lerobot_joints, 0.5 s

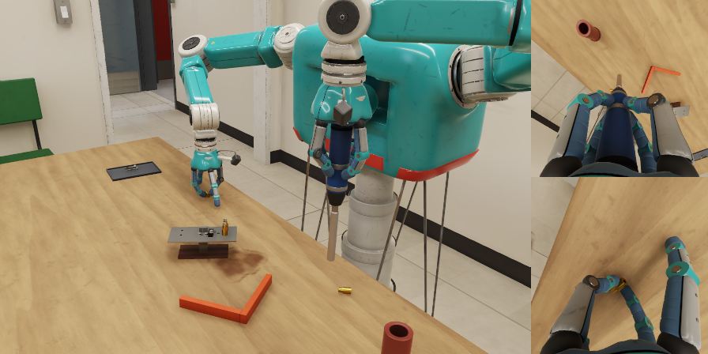R joints 49 76 -77 129 64 -69 81, 308 -320 772, 0 0 -100, 97 -23 0, 8, tips 0 -10 123, 79 0 120, 0 12 123, -80 0 120. L joints 100 73 -81 109 -70 89 56, 430 271 1058, 0 0 -100, 100 0 0, 22, tips 0 15 120, 18 0 121, 0 -20 122, -17 0 122. Torso joints 422. Base. Camera 912 726 1315, -56 -73 -38, -79 61 1
{"right_j1.pos": 48.5, "right_j2.pos": 75.9, "right_j3.pos": -76.7, "right_j4.pos": 129.0, "right_j5.pos": 64.1, "right_j6.pos": -68.7, "right_j7.pos": 81.5, "right_grip.pos": 6, "right_thumb_x.pos": 0.0, "right_thumb_y.pos": -9.7, "right_thumb_z.pos": 122.9, "right_index_x.pos": 79.3, "right_index_y.pos": 0.0, "right_index_z.pos": 120.1, "right_middle_x.pos": 0.0, "right_middle_y.pos": 11.5, "right_middle_z.pos": 123.2, "right_ring_x.pos": -79.6, "right_ring_y.pos": 0.0, "right_ring_z.pos": 119.8, "left_j1.pos": 100.3, "left_j2.pos": 73.0, "left_j3.pos": -80.8, "left_j4.pos": 108.7, "left_j5.pos": -70.3, "left_j6.pos": 89.5, "left_j7.pos": 56.2, "left_grip.pos": 17, "left_thumb_x.pos": 0.0, "left_thumb_y.pos": 15.1, "left_thumb_z.pos": 119.7, "left_index_x.pos": 18.5, "left_index_y.pos": 0.0, "left_index_z.pos": 121.1, "left_middle_x.pos": 0.0, "left_middle_y.pos": -20.3, "left_middle_z.pos": 121.8, "left_ring_x.pos": -17.2, "left_ring_y.pos": 0.0, "left_ring_z.pos": 121.9, "t1.pos": 421.6, "forward.pos": 0.0, "left.pos": 0.0, "turn_left.pos": 0.0}

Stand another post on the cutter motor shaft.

{"right_j1.pos": 50.4, "right_j2.pos": 78.0, "right_j3.pos": -75.1, "right_j4.pos": 131.4, "right_j5.pos": 67.3, "right_j6.pos": -70.3, "right_j7.pos": 81.3, "right_grip.pos": 0, "right_thumb_x.pos": 0.0, "right_thumb_y.pos": -4.5, "right_thumb_z.pos": 119.9, "right_index_x.pos": 78.3, "right_index_y.pos": 0.0, "right_index_z.pos": 120.1, "right_middle_x.pos": 0.0, "right_middle_y.pos": 3.2, "right_middle_z.pos": 119.4, "right_ring_x.pos": -79.3, "right_ring_y.pos": 0.0, "right_ring_z.pos": 120.0, "left_j1.pos": 100.4, "left_j2.pos": 72.9, "left_j3.pos": -80.8, "left_j4.pos": 108.6, "left_j5.pos": -70.2, "left_j6.pos": 89.6, "left_j7.pos": 56.2, "left_grip.pos": 6, "left_thumb_x.pos": 0.0, "left_thumb_y.pos": -9.8, "left_thumb_z.pos": 99.9, "left_index_x.pos": -18.6, "left_index_y.pos": 1.0, "left_index_z.pos": 90.6, "left_middle_x.pos": 1.0, "left_middle_y.pos": 18.8, "left_middle_z.pos": 88.8, "left_ring_x.pos": 20.8, "left_ring_y.pos": 1.0, "left_ring_z.pos": 90.9, "t1.pos": 421.7, "forward.pos": 0.1, "left.pos": 0.0, "turn_left.pos": 0.0}
